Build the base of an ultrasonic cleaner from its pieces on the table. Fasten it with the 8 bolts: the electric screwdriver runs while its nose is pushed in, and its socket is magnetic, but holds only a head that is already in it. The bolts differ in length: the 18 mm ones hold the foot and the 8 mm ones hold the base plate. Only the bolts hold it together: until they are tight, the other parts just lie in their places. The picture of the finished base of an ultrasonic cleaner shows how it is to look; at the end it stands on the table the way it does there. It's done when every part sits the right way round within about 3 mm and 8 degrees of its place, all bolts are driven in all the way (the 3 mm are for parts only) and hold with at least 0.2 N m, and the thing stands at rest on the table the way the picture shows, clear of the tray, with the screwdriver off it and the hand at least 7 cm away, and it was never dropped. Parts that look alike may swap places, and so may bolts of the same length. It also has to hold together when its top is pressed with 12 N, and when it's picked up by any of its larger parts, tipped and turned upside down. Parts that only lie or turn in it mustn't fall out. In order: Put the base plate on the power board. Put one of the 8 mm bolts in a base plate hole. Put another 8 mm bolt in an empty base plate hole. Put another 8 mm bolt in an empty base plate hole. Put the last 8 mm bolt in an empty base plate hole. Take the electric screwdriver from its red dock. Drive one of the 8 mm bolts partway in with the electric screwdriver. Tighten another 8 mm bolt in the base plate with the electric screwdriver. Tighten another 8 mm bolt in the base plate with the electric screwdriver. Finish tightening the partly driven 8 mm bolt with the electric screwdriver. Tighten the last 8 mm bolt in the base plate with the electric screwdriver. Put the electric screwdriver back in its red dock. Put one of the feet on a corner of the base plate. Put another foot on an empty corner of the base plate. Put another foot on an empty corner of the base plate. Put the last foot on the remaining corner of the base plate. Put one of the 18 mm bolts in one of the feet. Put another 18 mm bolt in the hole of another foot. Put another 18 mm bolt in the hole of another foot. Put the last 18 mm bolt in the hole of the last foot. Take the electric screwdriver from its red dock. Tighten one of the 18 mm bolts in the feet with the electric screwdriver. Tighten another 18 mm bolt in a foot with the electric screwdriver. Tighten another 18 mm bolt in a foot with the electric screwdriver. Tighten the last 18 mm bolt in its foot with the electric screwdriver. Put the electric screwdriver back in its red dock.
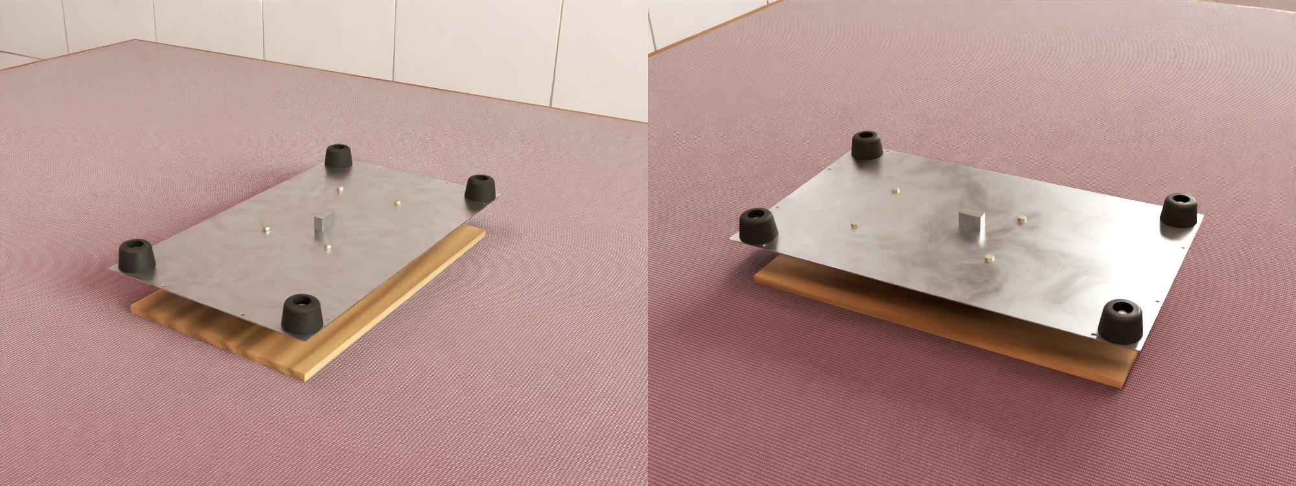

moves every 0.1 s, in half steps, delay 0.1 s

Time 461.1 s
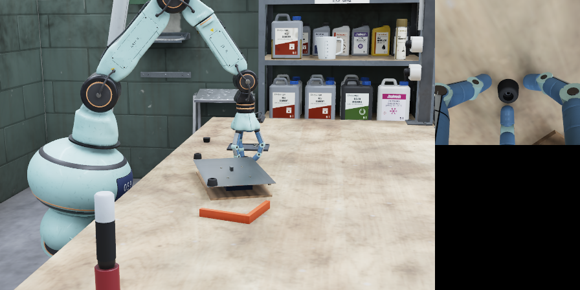C512 R521618743500600499534499406044t500470647i526515646m474515647e465488737

hold
Rt500505500i496498500m505498500
Rt500505500i496498500m504497500
Rt500505500i496498500m504497500
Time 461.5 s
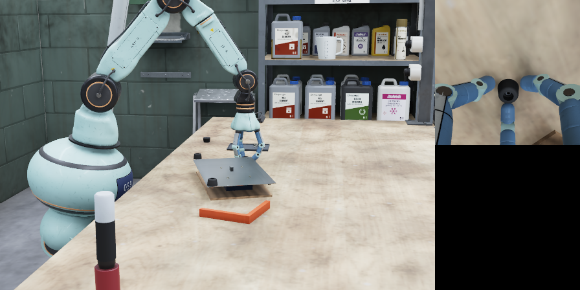C512 R521618743500600499534499406033t500476647i522513646m479513647e465488737

Rt500505500i496498500m504497500
Rt500505500i496498500m505497500
Rt500505500i496497500m505497500
Rt500505500i496497500m505497500
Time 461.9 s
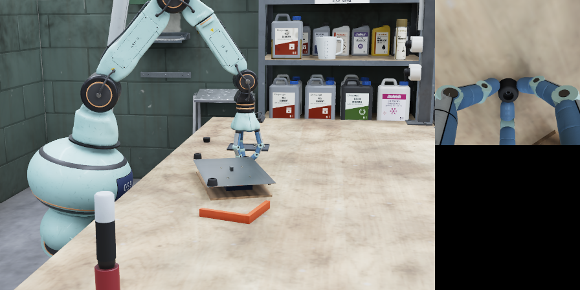C512 R521617743500600499534499406022t500482647i517510647m483509647e465488737

Rt500501499i498499499m502499499
Rt500504497i494497497m507496496
Rt500506497i493496496m508495495
Rm507496496
Rt500505498
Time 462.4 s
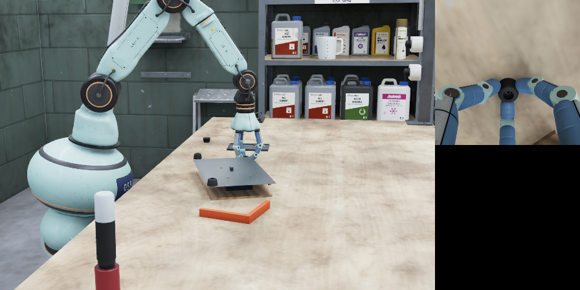C512 R521618743500600499534499406021t500482646i517510646m484509647e465488737

hold
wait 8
R500498500
R500492498
R500480494
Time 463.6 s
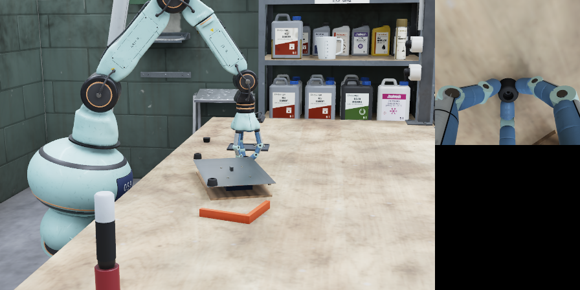C512 R521617743500600499534499406021t500482646i517510646m484509646e464488737

R499466488
R499452476
R496442462
R496440446
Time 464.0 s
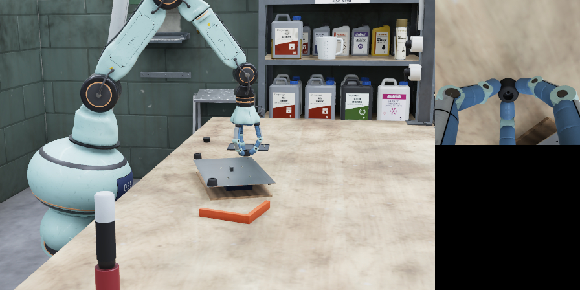C512 R520609739500600499534499406021t500482646i517510646m484509646e458483735

R495446432
R495464422
R494482414
R492502418
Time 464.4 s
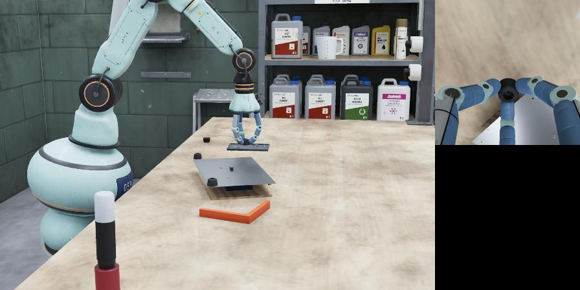C512 R519599724500600500534500406021t500482646i517510646m484509646e452480730

R495514426
R496518446m506496497
R496516466
R497510484
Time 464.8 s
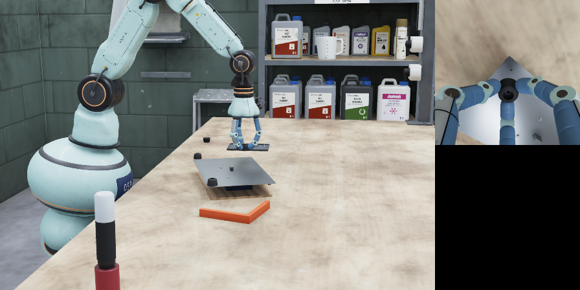C512 R518602710500600500534500406021t500482646i517510646m484509646e454482726

R500506494
hold
hold
hold
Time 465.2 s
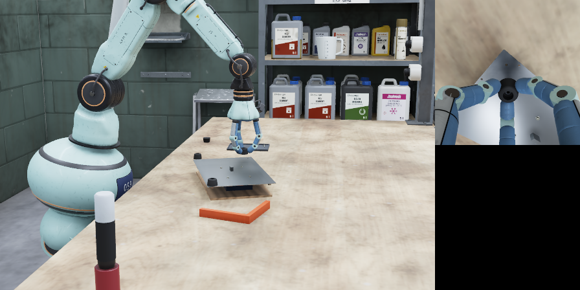C512 R518603709500600499534499406021t500482646i517510646m484509646e455482725

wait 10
R502502504
R504504508
R509508512
R513510517
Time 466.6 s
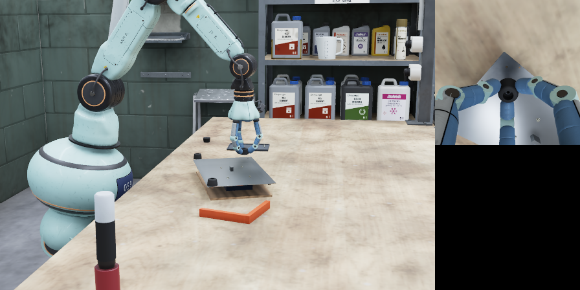C512 R518603710500600499534499406021t500482646i517510646m484509646e456483726

R513514519
R509516516
R504514508
R504510502
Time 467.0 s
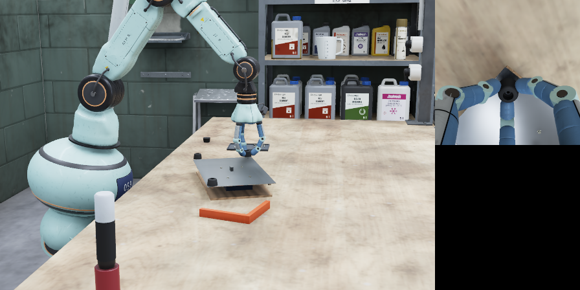C512 R521607713500600499534499406021t500482646i517510646m484509646e459485726

R502506500
R500504500
hold
hold
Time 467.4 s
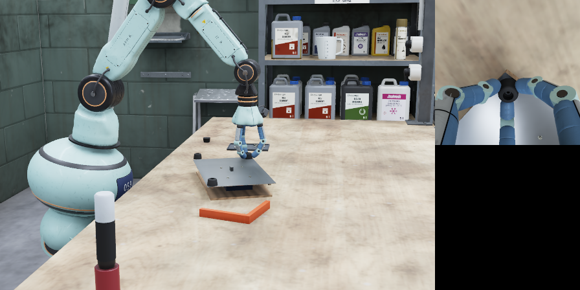C512 R521608713500600499534499406021t500482646i517510646m484509646e459485726

hold
hold
hold
hold
Ri494496497
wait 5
Ri495497498m505497498
Rt500502499i498499499m502499499
Rt500499500i501500500m499500500
Rt500497500i502501500m498501500
Rt500495500i504502500m496502500
Rt500488500i510506500m490506500
Rt500490500i509505500m491505500
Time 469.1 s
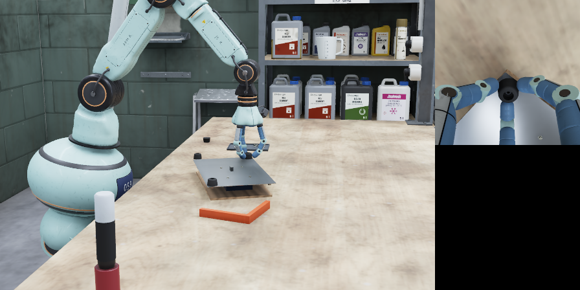C512 R521608713500600499534499406031t500476646i521512646m480511647e459485726

Rt500494500i505503500m494504500
hold
hold
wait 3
R500496500
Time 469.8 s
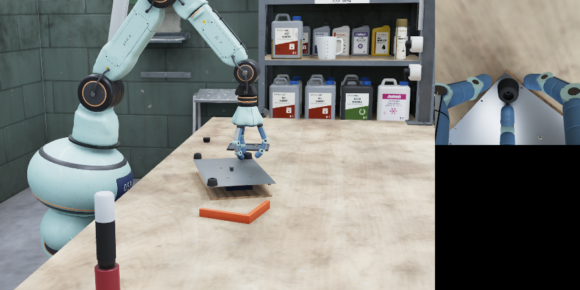C512 R521608713500600499534499406044t500470646i526515646m474515647e459485726

R502490500
R502480500
R500472502
R498468502
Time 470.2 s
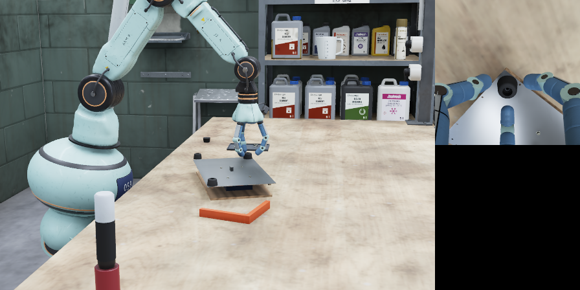C512 R521604713500600499534499406044t500470646i526515646m474515647e457483727

R498468500
R500472498
R502480500
R502490500
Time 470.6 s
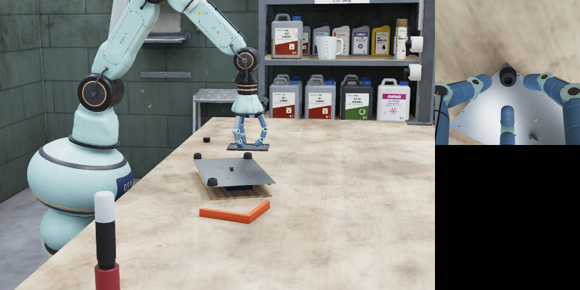C512 R521598713500600499534499406044t500470646i526515646m474515647e454481727

hold
R500500500
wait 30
R498500502
R490500508
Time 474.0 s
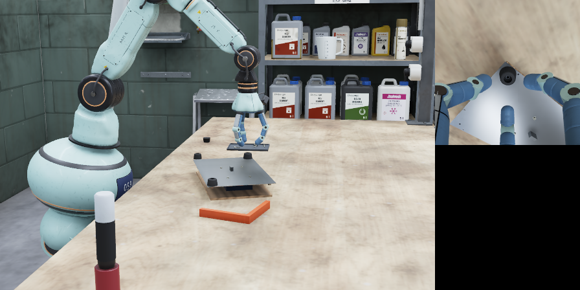C512 R521597714500600499534499406044t500470646i526515646m474515647e454481727

R481500519
R467502533
R454504548
R443506563
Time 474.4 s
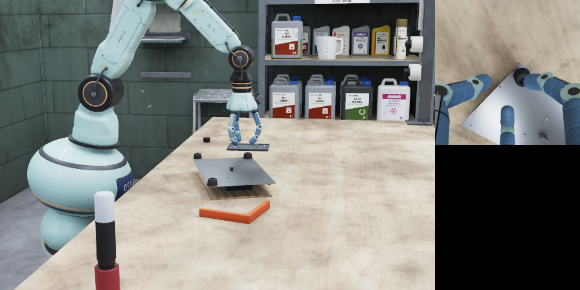C512 R514598720500600499534499406044t500470646i526515646m474515647e449478730

R433510573
R431518573
R429526571
R431530571
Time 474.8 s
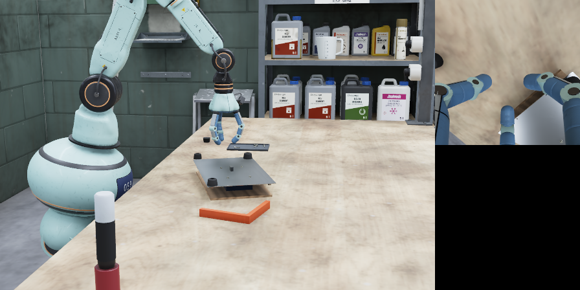C512 R500602736501600499534499406044t500470646i526515646m474515647e441474734

R433530571
R439528565
R448522552
R464514538
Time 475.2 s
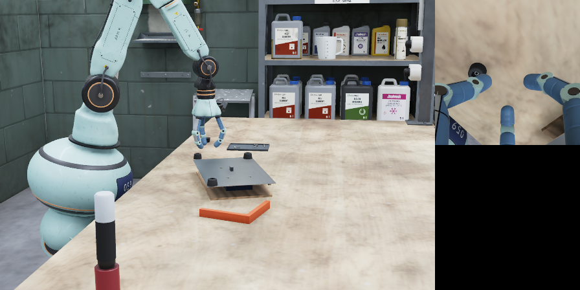C512 R486608750501600499534499406044t500470646i526515646m474515647e439473737

R477508523
R489504513
hold
hold
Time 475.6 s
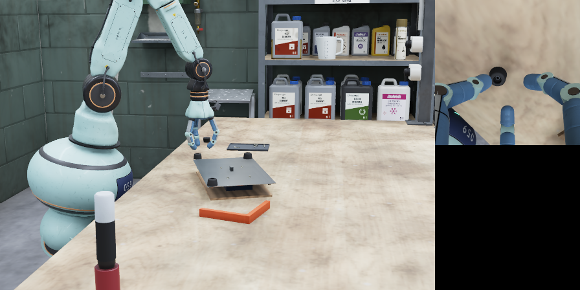C512 R483609754501600499534499406044t500470646i526515646m474515647e438473737

hold
hold
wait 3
R500502500
R498506504
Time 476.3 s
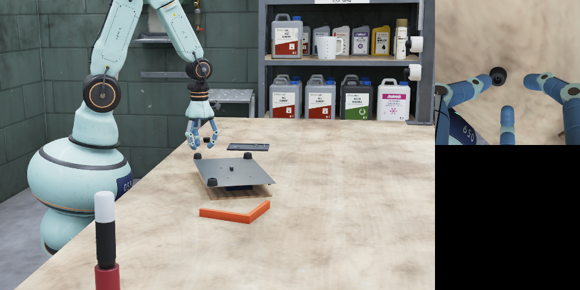C512 R483609754500600500534500406044t500470646i526515646m474515647e438473737

R494514508
R488524511
R488530511
R490528508
